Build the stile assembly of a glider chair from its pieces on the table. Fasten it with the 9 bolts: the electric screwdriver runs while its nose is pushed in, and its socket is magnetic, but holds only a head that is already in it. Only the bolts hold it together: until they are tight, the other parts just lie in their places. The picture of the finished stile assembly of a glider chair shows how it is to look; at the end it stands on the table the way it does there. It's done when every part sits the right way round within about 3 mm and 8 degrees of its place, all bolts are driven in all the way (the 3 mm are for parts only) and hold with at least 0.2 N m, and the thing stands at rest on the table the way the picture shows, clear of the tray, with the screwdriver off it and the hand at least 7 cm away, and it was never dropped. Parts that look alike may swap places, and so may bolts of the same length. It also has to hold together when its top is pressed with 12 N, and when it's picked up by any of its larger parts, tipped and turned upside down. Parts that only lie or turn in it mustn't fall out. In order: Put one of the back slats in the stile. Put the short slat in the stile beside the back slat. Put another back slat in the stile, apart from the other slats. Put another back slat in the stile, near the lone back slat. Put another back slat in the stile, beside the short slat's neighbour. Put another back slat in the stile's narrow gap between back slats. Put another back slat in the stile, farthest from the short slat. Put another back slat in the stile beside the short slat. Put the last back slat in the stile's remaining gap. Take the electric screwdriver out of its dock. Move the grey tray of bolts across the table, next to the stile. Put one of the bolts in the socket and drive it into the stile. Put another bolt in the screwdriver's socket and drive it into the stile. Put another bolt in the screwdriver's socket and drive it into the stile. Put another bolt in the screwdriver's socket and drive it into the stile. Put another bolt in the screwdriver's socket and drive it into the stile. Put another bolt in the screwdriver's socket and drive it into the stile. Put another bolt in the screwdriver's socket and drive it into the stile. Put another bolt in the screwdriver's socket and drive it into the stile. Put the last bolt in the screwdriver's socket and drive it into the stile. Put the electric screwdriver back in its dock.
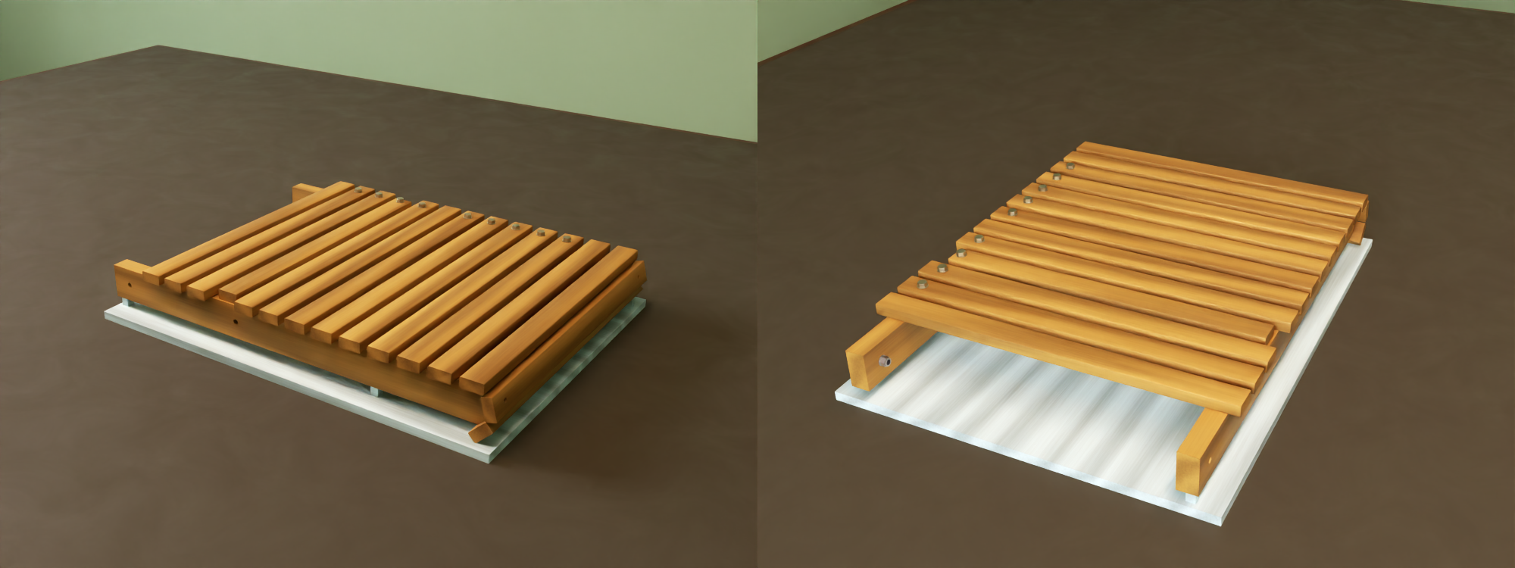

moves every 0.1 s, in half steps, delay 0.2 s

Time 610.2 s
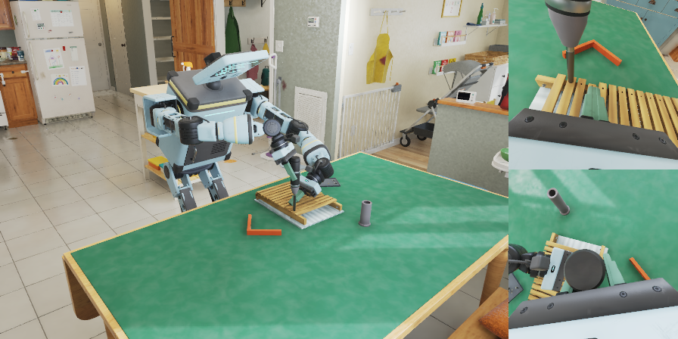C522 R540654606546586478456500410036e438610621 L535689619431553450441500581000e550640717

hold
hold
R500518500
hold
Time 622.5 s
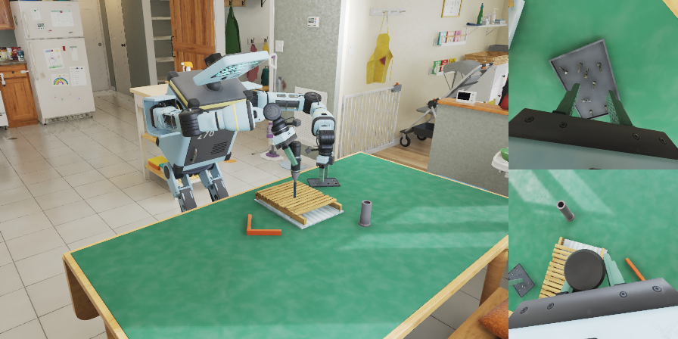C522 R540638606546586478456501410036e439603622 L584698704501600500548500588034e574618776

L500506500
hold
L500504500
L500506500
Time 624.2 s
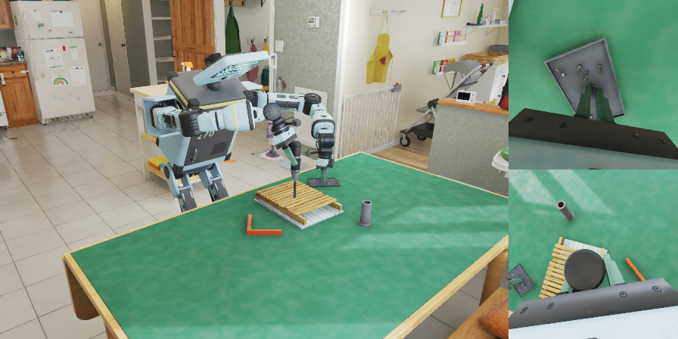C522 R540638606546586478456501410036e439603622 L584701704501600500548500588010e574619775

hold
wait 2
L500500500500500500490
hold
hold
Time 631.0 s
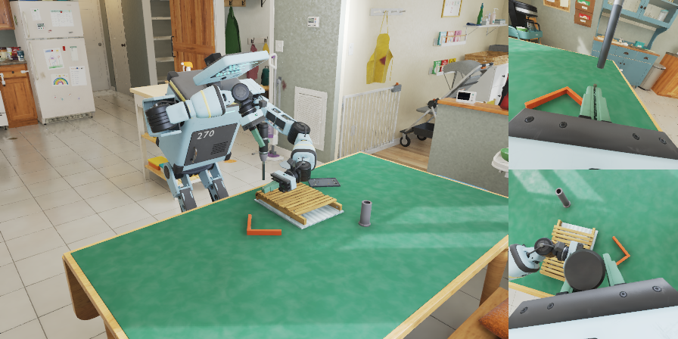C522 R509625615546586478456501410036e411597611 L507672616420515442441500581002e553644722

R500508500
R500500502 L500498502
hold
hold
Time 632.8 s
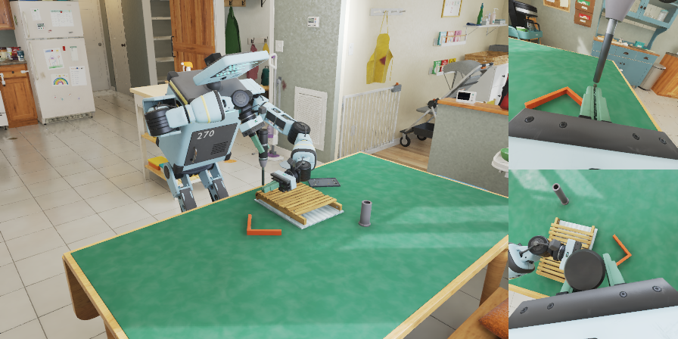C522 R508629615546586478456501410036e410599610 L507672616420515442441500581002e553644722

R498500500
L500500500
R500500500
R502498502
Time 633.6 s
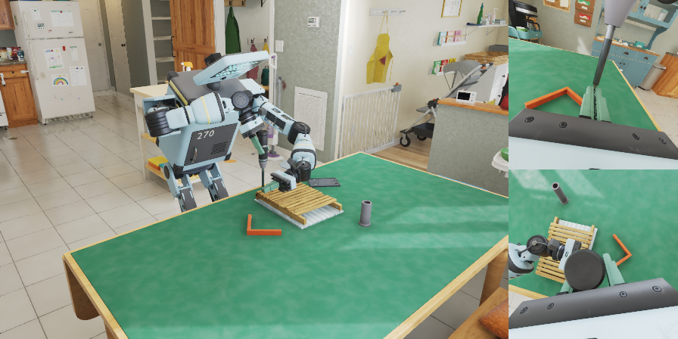C522 R509630615546586478456501410036e410599610 L507672616420515442441500581002e553644722

hold
R500498500
R498498498
R496500498
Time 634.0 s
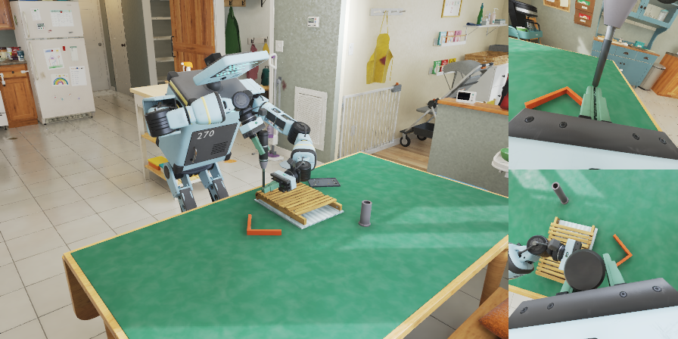C522 R509630615546586478456501410036e410599610 L507672616420515442441500581002e553644722

R496500500
R496498500
R496498502
hold
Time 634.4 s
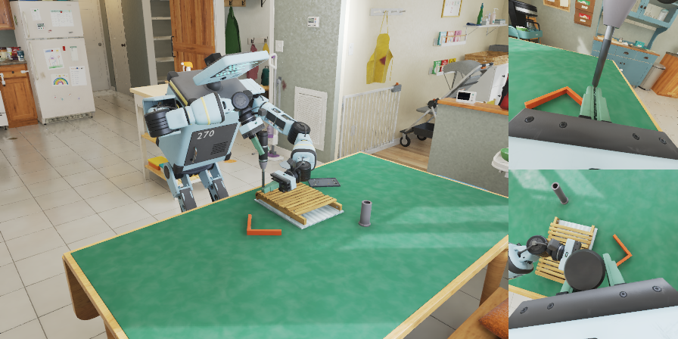C522 R508631615546586478456501410036e410599610 L507672616420515442441500581002e553644722

R500500502
R502500502
hold
R502498502
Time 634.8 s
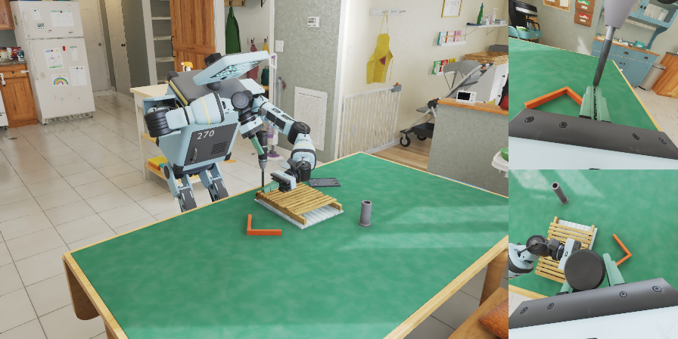C522 R508631615546586478456501410036e410599610 L507672616420515442441500581002e553644722

R502498502
R500500500
hold
R498498500
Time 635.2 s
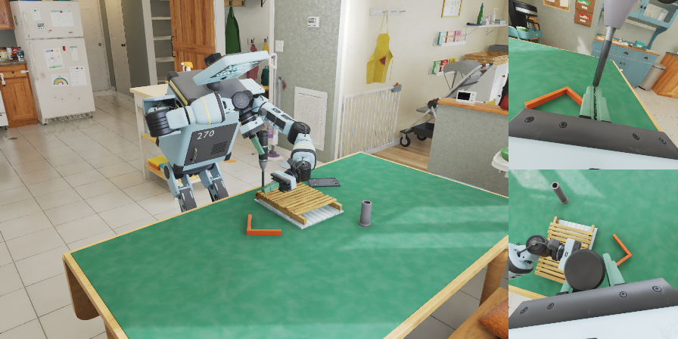C522 R509631615545586478456500410036e410599610 L507672616420515442441500581002e553644722

hold
hold
R500500500
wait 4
Re516556497
hold
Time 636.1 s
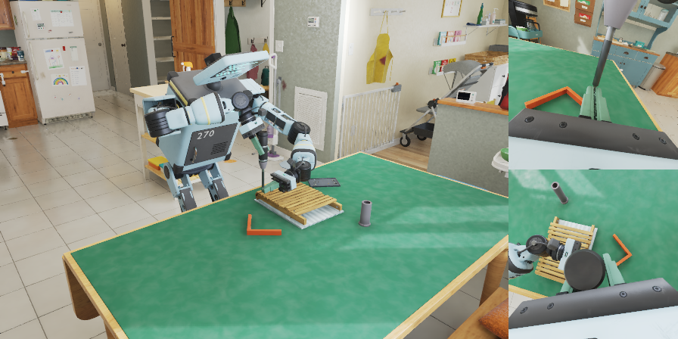C522 R508631615546586478456501410036e410599610 L507672616420515442441500581002e553644722

hold
hold
R500498502
hold
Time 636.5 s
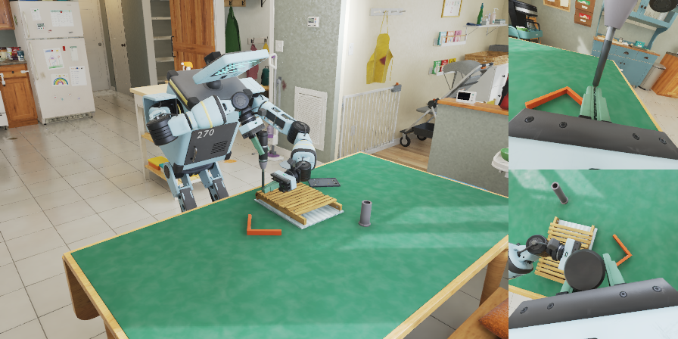C522 R508631615546586478456501410036e412606610 L507672616420515442441500581002e552644722

hold
hold
hold
R500498500500506500500
R498498500500512500500
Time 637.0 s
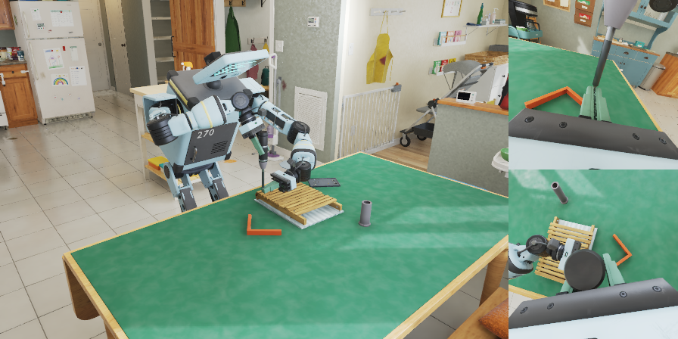C522 R508631615545586478456501410036e412606610 L507672616420515442441500581002e552644722

R498498500500522500500
R498498500500530500500
R500498498500534500500
R498500498500536500500
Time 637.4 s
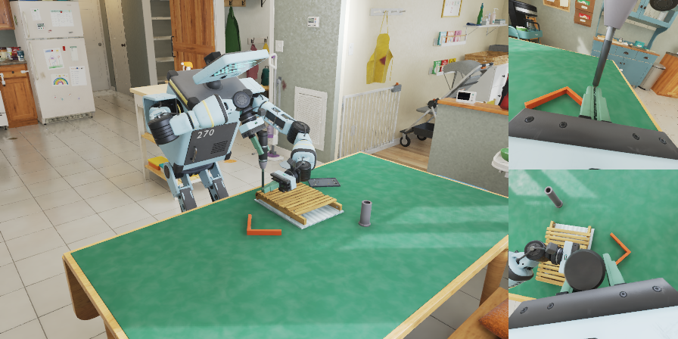C522 R508631615542586473445501416036e413606610 L507672616420515442441500581002e552644722

R498500498500536500500
R498498500500536500500
R498496500500536500500
R498496502500536500500
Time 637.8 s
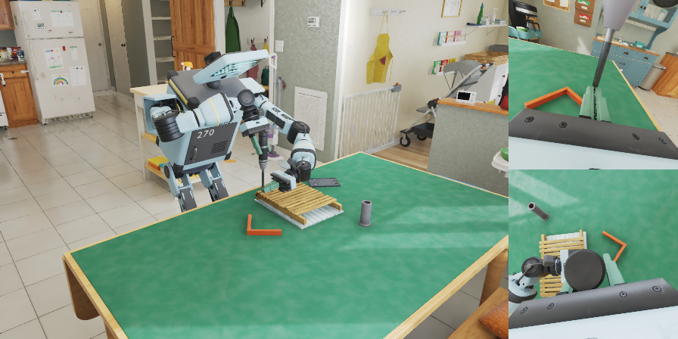C522 R508631614534586463425501434036e418604612 L507672616420515442441500581002e552644722

R498496500500536500500
R498498500500536500500e525484512
R498498500500538498500e523472514
R498496502500536500500e521466516
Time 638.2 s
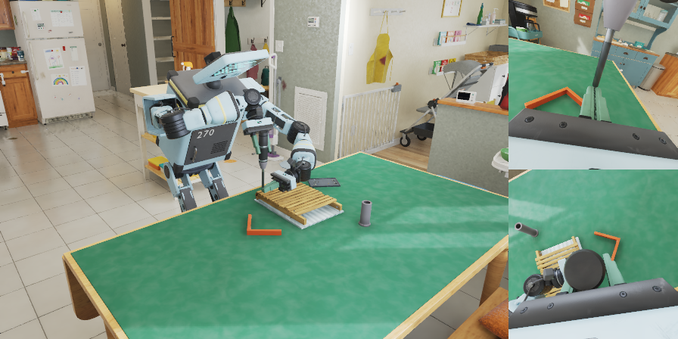C522 R508631614522586455410500457036e424602614 L507672616420515442441500581001e552644722

R498492502498536500500e523460518
R498498500500536500500e523466520 Le496500498
R498498500500536500500e523466520
R498498500500536500500e522470522 Le504504500
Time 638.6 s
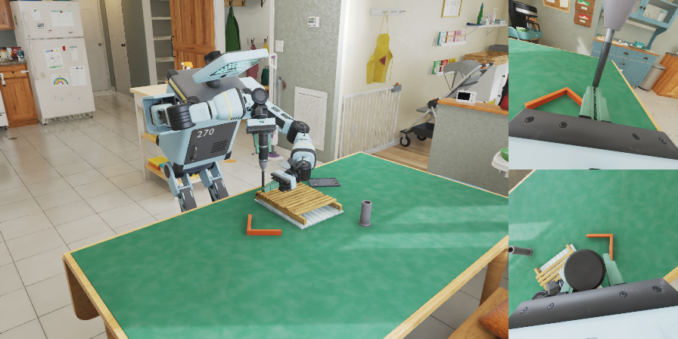C522 R507631614507586450401500486036e430593619 L507671616420515442441500581001e552643722

R498490500498534498500e518466521
R496502502500528500500e517478519
R500488500498518498500
hold
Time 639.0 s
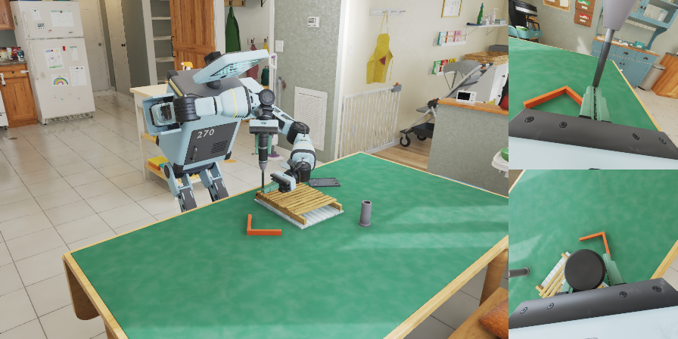C522 R507630614495586450401501511036e435587623 L507671616420514442441500581001e552644722

hold
hold
hold
R500496502
L498502500500500500514
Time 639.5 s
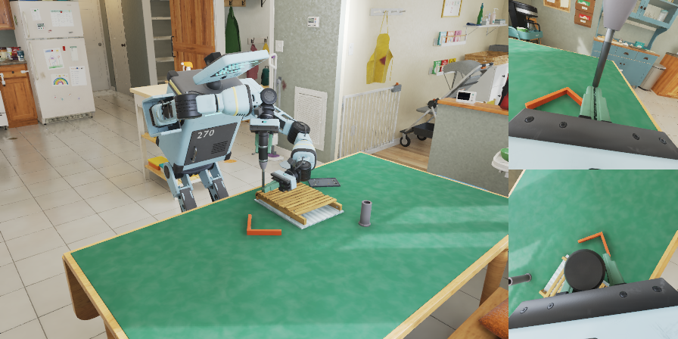C522 R507631614493587450401501514036e435587624 L507672616420515442441500581001e553644722

L498502500500500500511
hold
hold
hold
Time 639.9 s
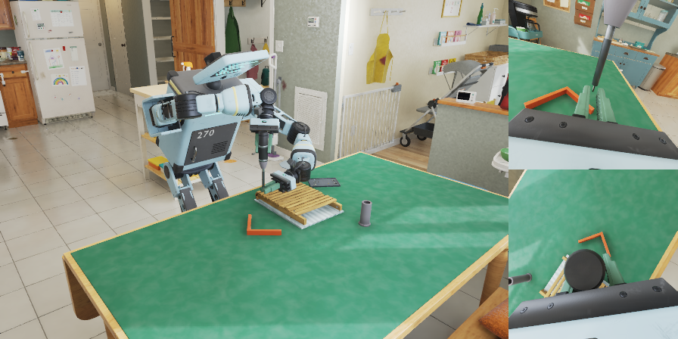C522 R507630614494586450401501514036e435587624 L506672616420515442441500581012e552644722

R500496500e500488504 L502500502
R500492500 L504500502
R502482502e499478508 L510500505
R502476502500498500500 L517500509502500498503
R510476501502490500500e497480508 L533502516505500492500
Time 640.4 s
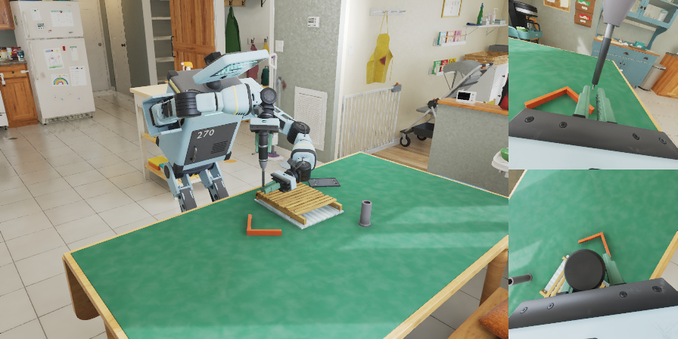C522 R507630614494586450401501514036e435585624 L507672616420515442441500581012e552644722

R518488499504478502500 L547510519509500487493
R534498494506460502500 L563518519516500479500
R549510494508444501500 L575528517520500471491
R557522490508432501500 L577536516522500470500
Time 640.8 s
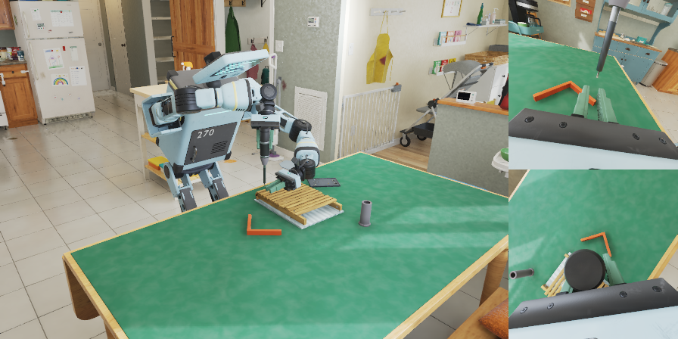C522 R510626614499587452400500502036e435583625 L515673619421523443441500581005e557639725

R565528491506422498500 L567538513522500472500
R567532491502418496500 L548536507516500477500
R567530493498418494500 L528534504511502485500
R561530494494426494500 L510530501507502492500
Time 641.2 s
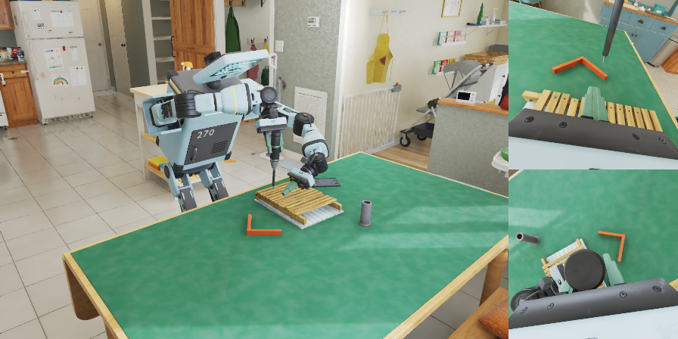C522 R523632612522590462413501451036e434590622 L530681623429548448441500581000e558632724

R553530494492438493500 L500522498
R538530497494454494500 L496514498
R524528500496472496500
R510524499498486496500 L498500500
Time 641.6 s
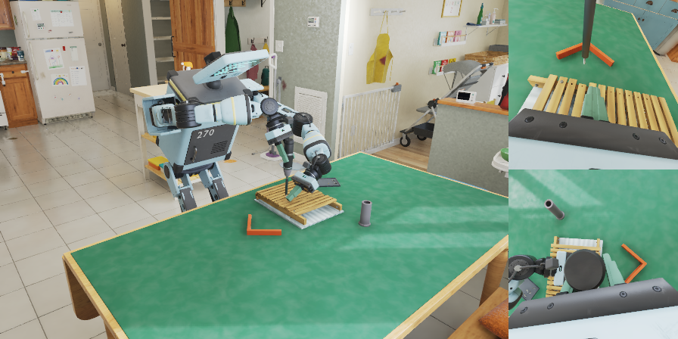C522 R535639610542587475447501415036e435598621 L533687623431553451442499581000e556633721

R504518500
R500508500
hold
hold
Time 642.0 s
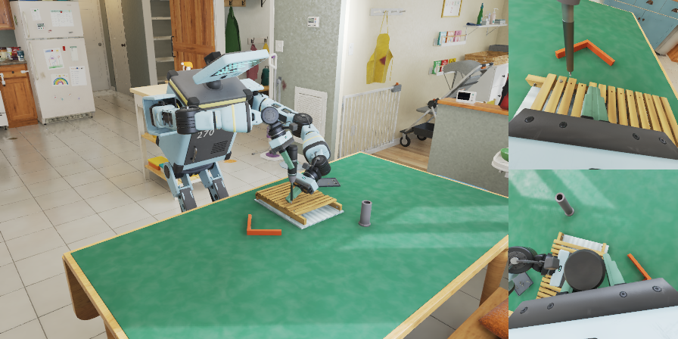C522 R537644610546586478456501410036e435601620 L532687623431553451442500581000e556633721

hold
hold
hold
hold
hold
hold
L500500500
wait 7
R498502502 L500502500
R498510502 L500504500
R498518502 L500506500
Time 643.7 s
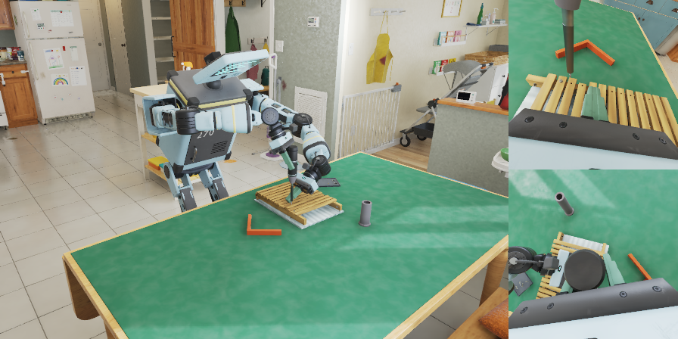C522 R537644610546586478456501410036e435601620 L532687623431553451442500581000e556633721

R498520502 L500508500
R498514502 L500506500
R500506500500498500500 L500504500
R500500500
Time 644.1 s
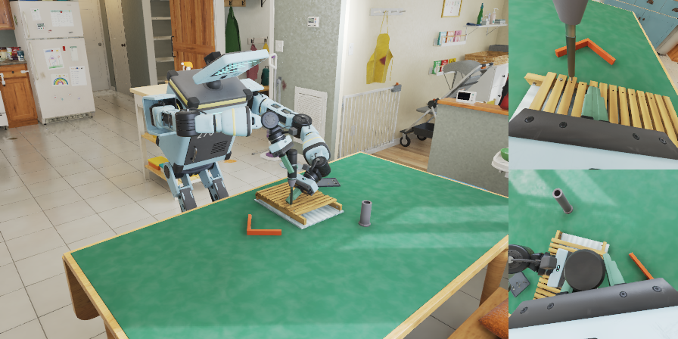C522 R537649610546586478455501410036e435603620 L532689622431553451442500581000e555634721

hold
hold
hold
hold
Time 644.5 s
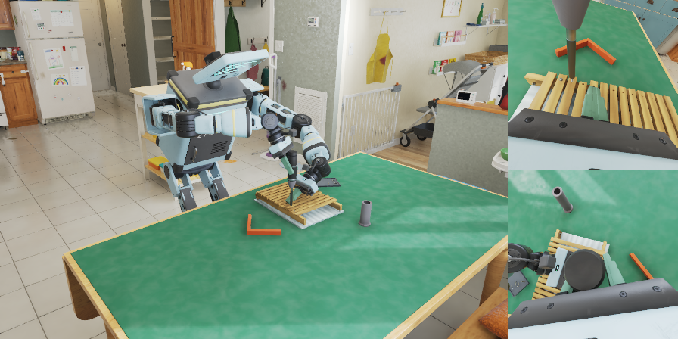C522 R537649610546586479456501410036e435603620 L532689622431553451442500581000e555634721

hold
hold
hold
hold
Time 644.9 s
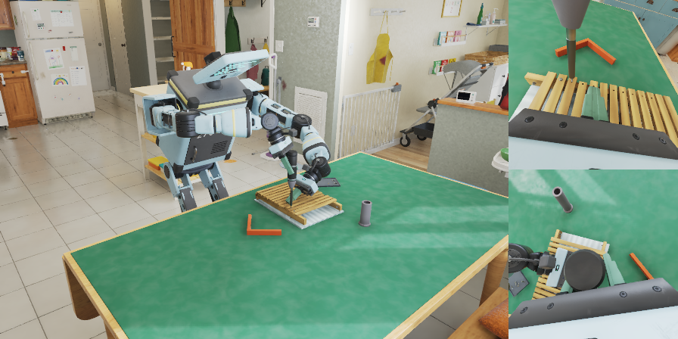C522 R537649610546586479456501410036e435603620 L532689622431553451442500581000e555634721

hold
hold
hold
hold
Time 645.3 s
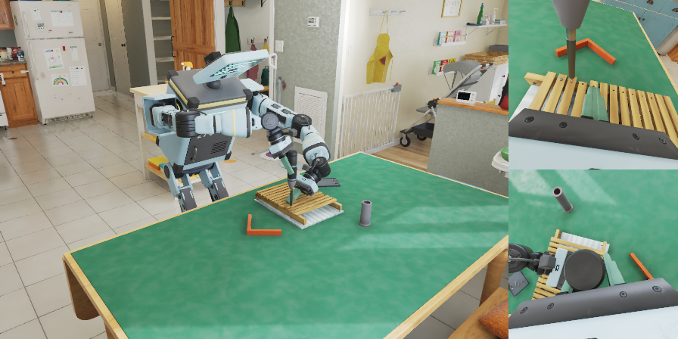C522 R537649610546586479456501410036e435603620 L532689622431553451442500581000e555634721

R500500500
R500502500
R500502500
R500500500
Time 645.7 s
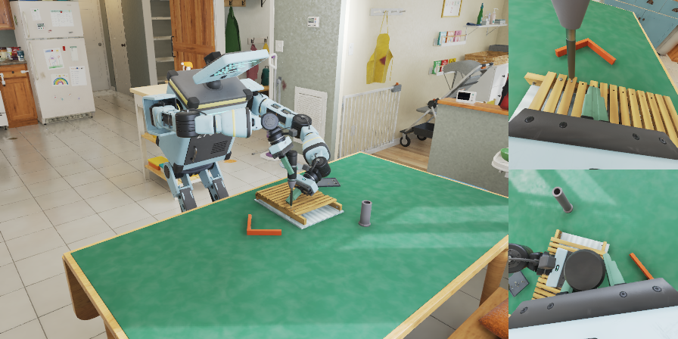C522 R537649610546586479456501410036e435603620 L532689622431553451442500581000e555634721

hold
R498500502
hold
R498500500
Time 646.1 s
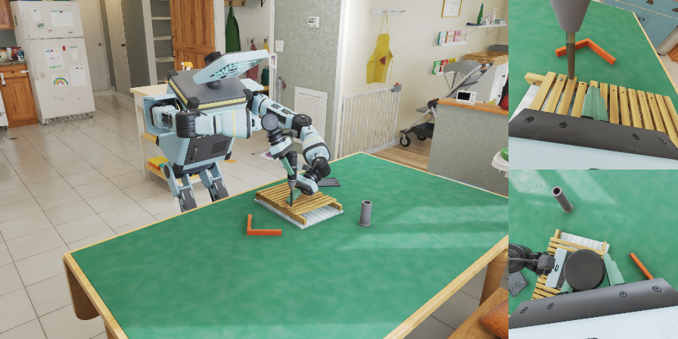C522 R537650610546586479456501410036e435604620 L532689622431553451442500581000e555634721

R498500498
R500500496
hold
R504498500
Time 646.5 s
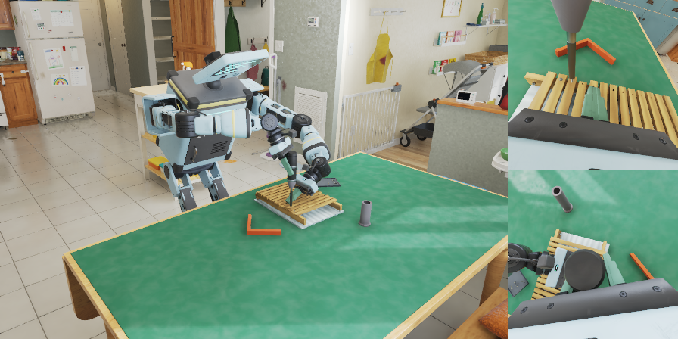C522 R537650610546586479456501410036e435604619 L532689622431553451442500581000e555634721

hold
R502498504
R500498504
R498498504
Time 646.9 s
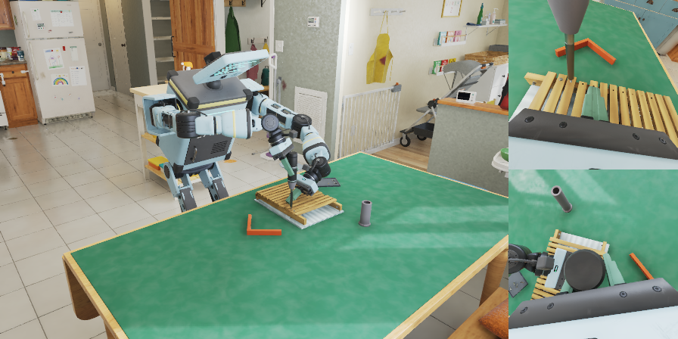C522 R537650610546586479456501410036e435604620 L532689622431553451442500581000e555634721

R498498502
R498500500
R500502498500500500500
hold
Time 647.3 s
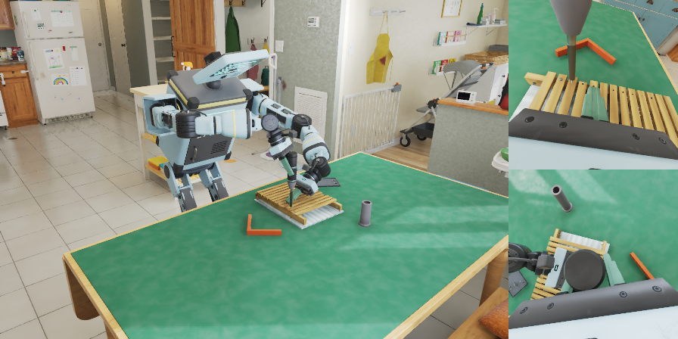C522 R537651610546586478456501410036e435604620 L532689622431553451442500581000e555634721

hold
R498500502
hold
R500500500
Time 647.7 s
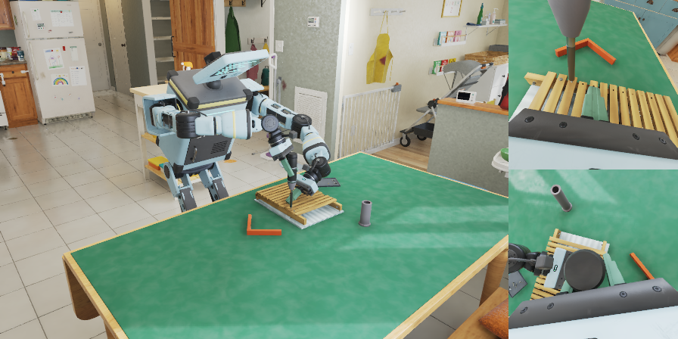C522 R537651610545586479456501410036e435604620 L532689622431553451442500581000e555634721

R500500500
hold
R500500500
hold
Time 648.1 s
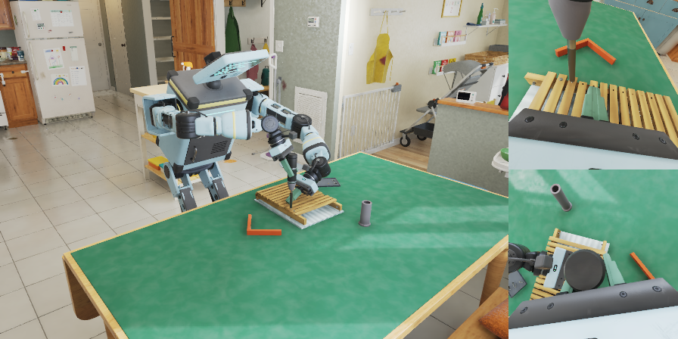C522 R537652610545586479456501410036e435605620 L532689622431553451442500581000e555634721

R500500500
hold
hold
hold
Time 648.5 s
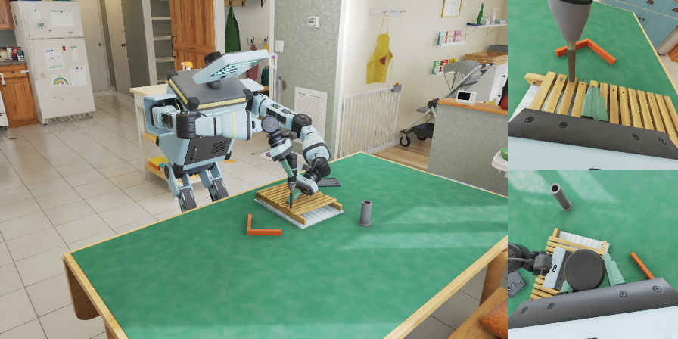C522 R537652610545586478456501410036e435605620 L532689622431553451442500581000e555634721

R500500500
hold
hold
hold
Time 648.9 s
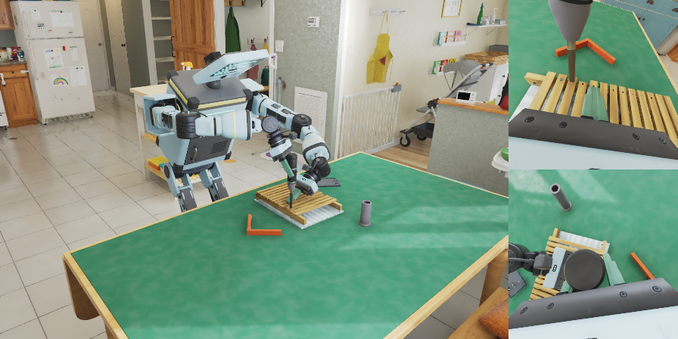C522 R537652610545586478456501410036e435605620 L532689622431553451442500581000e555634721

hold
hold
hold
R500500498
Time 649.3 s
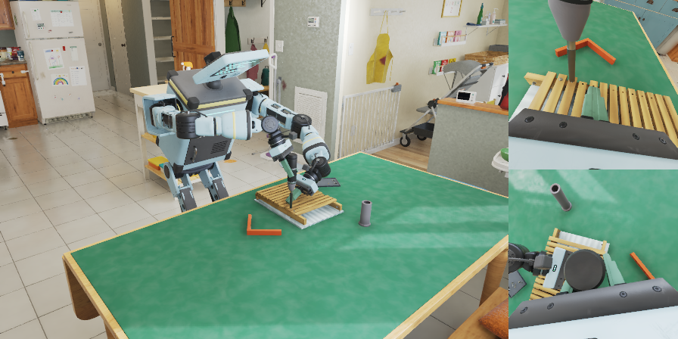C522 R537652610545586478456501410036e435605620 L532689622431553451442500581000e555634721

hold
R500498498
hold
R500498500
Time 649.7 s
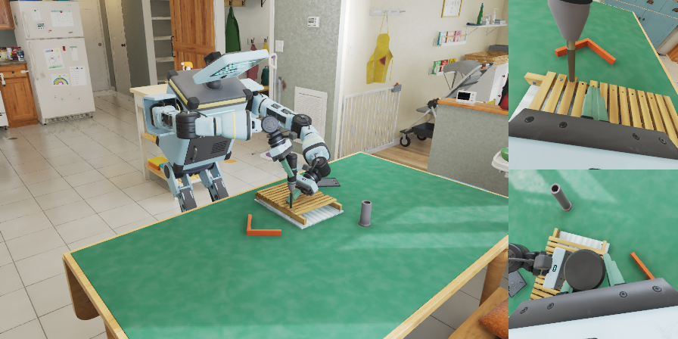C522 R537652610545587479456501410036e435605620 L532689622431553451442500581000e555634721

R500498502
R498498504
R498500504
R498500504
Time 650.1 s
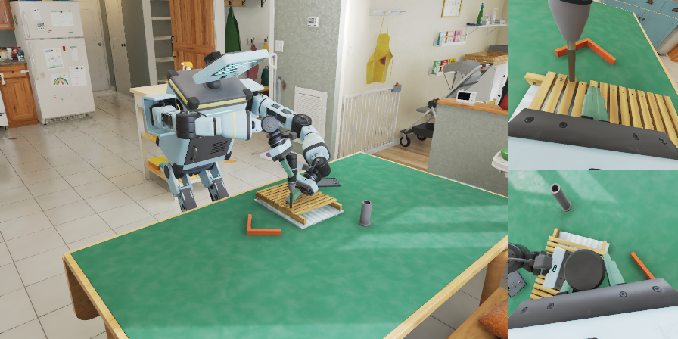C522 R537652610545586478456501410036e435605620 L532689622431553451442500581000e555634721

hold
R498500502
hold
R500500500
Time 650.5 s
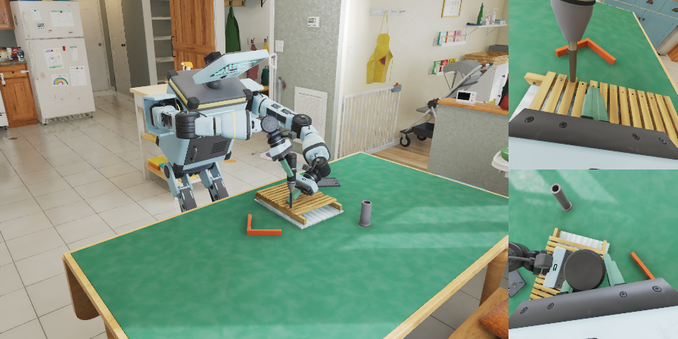C522 R537652611546586478456500410036e435605619 L532689622431553451442500581000e555634721

hold
hold
hold
hold
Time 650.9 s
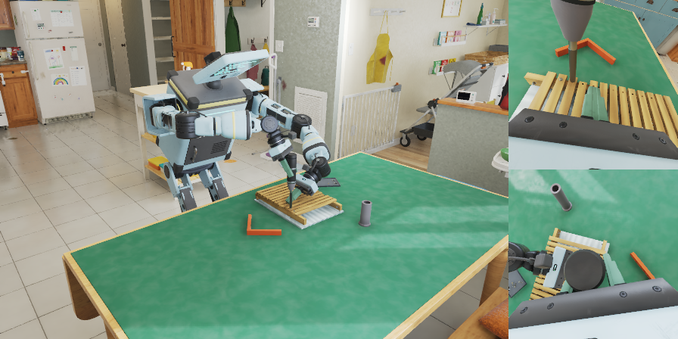C522 R537652611546586478456500410036e435605619 L532689622431553451442500581000e555634721

Re502534498
hold
hold
hold
